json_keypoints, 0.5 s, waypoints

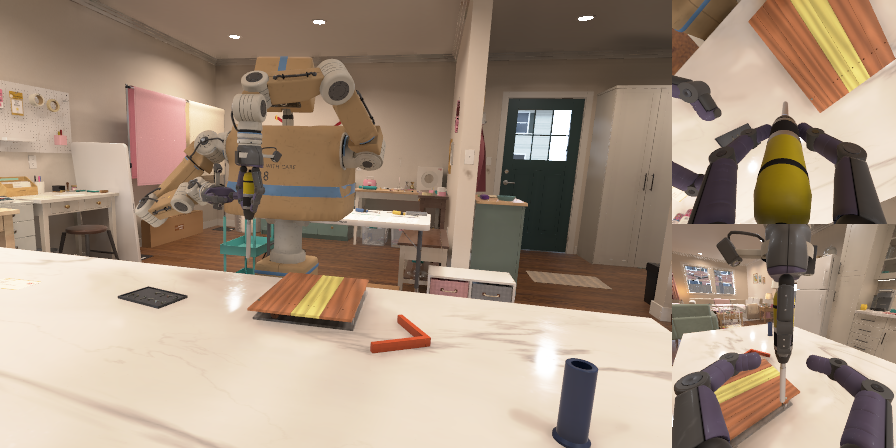R 372 -5 268, 58 82 -1, 82 -58 0, 47, tips 0 -32 130, 0 31 131. L 407 45 258, 0 -1 -100, 58 82 -1, 25, tips 0 22 145, 0 -20 146. Base. Camera 1327 492 378, -96 -23 -16, -24 97 4
{"right": {"points": [302.8, -103.3, 268.6, 344.7, 14.0, 267.6, 399.2, -24.5, 267.8], "thumb": [0.0, -32.0, 130.2], "index": [0.0, 31.3, 130.8]}, "left": {"points": [406.6, 45.4, 377.8, 419.7, 63.2, 257.7, 393.6, 26.1, 257.9], "thumb": [0.0, 22.0, 145.5], "index": [0.0, -19.9, 146.0]}, "base": [0.0, 0.0, 0.000]}

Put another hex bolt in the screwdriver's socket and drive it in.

{"right": {"points": [302.8, -102.8, 243.5, 344.7, 14.5, 242.4, 399.3, -24.1, 242.7], "thumb": [0.0, -31.9, 130.2], "index": [0.0, 31.1, 130.8]}, "left": {"points": [406.8, 45.5, 354.7, 415.5, 57.1, 234.6, 398.1, 32.3, 234.8], "thumb": [0.0, -1.5, 135.7], "index": [0.0, 13.9, 129.1]}}
